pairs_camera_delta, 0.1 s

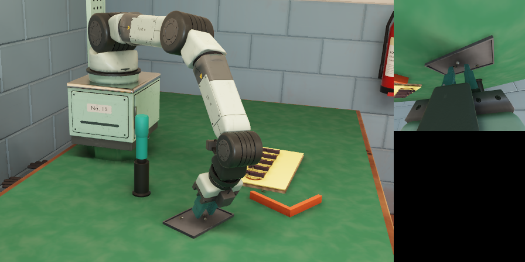R 16 183 1141, -31 66 69, -85 13 -51, 25. Camera 552, 4 -95 -31

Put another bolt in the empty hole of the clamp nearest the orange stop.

position x=+1 y=+6 z=+2 rotation rx=-0.2 ry=-0.2 rz=-0.1
